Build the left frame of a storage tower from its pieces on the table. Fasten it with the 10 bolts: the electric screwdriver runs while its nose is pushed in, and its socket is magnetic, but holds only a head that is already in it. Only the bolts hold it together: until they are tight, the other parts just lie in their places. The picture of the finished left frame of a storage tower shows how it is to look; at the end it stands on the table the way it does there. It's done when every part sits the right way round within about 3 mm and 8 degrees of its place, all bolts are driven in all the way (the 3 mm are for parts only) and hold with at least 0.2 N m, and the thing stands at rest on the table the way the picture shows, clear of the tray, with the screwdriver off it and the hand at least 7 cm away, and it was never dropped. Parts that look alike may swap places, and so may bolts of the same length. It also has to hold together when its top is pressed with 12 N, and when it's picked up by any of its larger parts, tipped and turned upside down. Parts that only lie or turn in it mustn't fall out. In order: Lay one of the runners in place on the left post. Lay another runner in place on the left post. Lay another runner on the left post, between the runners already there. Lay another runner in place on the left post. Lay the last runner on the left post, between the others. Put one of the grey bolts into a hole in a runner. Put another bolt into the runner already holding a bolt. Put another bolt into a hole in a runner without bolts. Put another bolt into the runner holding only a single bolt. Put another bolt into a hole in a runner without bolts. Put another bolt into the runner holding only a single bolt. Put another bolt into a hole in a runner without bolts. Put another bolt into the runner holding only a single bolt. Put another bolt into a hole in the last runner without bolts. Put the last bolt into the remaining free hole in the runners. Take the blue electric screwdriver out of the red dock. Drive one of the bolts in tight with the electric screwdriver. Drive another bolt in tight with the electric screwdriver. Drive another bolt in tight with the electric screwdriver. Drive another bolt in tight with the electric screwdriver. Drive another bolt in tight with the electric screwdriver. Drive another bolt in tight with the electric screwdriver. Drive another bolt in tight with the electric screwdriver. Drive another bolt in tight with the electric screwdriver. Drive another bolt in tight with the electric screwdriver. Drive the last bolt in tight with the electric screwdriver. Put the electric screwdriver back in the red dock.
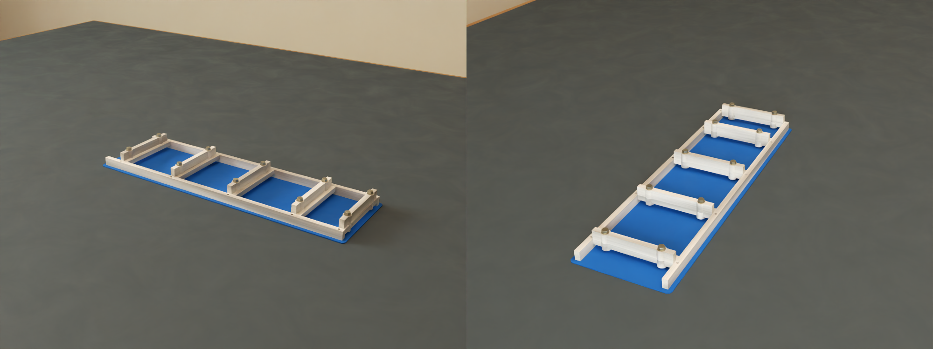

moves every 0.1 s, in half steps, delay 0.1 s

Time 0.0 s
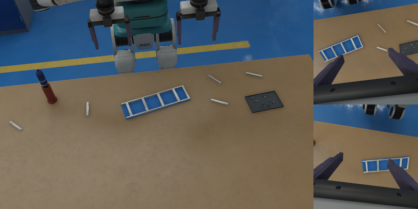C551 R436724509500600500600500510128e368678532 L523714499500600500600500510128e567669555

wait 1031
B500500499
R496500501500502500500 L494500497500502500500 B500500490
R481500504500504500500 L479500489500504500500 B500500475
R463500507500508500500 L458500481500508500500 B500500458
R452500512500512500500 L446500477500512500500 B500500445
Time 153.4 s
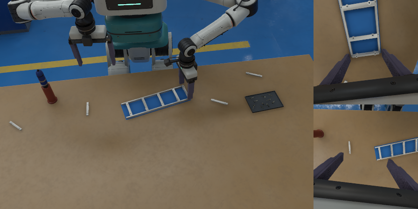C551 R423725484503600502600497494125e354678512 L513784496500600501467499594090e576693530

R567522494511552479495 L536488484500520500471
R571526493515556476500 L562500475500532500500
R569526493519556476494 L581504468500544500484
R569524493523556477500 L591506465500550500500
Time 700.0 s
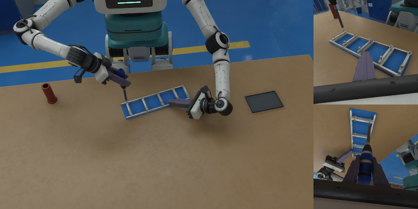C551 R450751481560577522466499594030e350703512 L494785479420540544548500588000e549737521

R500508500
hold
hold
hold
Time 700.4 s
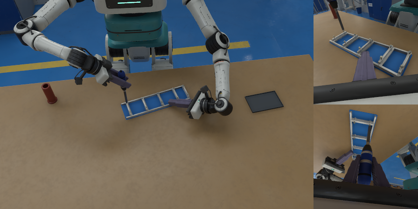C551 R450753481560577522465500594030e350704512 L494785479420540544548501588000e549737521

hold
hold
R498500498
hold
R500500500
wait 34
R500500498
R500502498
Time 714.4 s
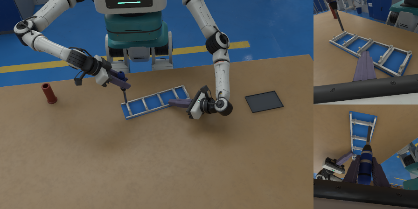C551 R449753481560577522466500594030e350705512 L494785479420540544548501588000e549737521

R502500500
R500502502
hold
R498502500
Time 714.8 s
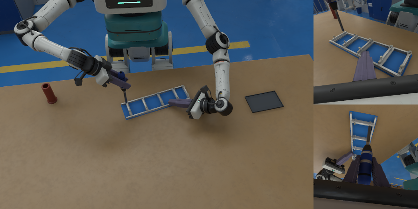C551 R449754481560577522465500594030e350705512 L494785479420540544548501588000e549737521

R498502498
hold
R500504498
hold
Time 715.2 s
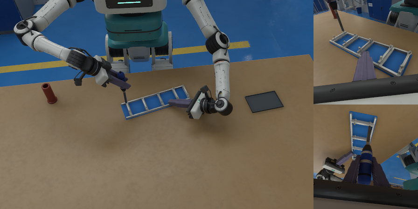C551 R449754481560577522465500594030e350705512 L494785479420540544548501588000e549737521

hold
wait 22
R498504500
hold
R500506500
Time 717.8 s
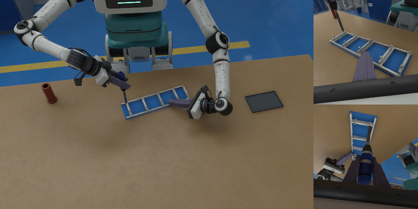C551 R449754481560577522465500594030e350705512 L494785479420540544548501588000e549737521

hold
hold
R500506500
R500508500
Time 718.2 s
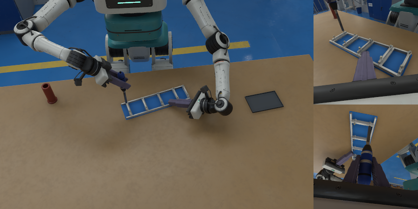C551 R449754481560577522466500594030e349705512 L494785479420540544548501588000e549737521

hold
R500508498
R500510498
hold
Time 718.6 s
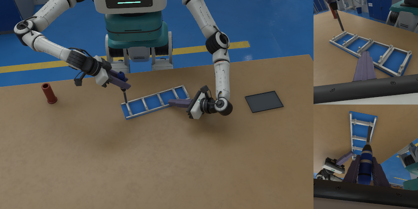C551 R449754481560577522466500594030e350705512 L494785479420540544548501588000e549737521

R500512500
hold
R502510500
hold
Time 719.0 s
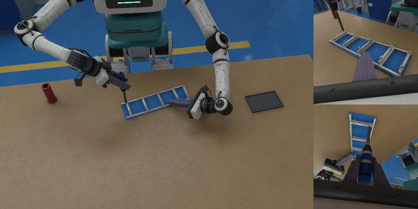C551 R449754481560577522465500594030e350705512 L494785479420540544548501588000e549737521

hold
R500510500
hold
R500510498
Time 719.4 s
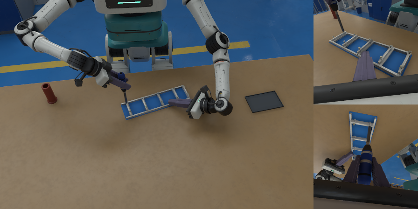C551 R449755481560577522466500594030e350705512 L494785479420540544548501588000e549737521

R500510498
hold
hold
hold
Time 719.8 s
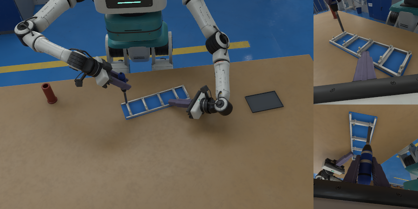C551 R449755481560577522465500594030e350705512 L494785479420540544548501588000e549737521

hold
hold
hold
hold
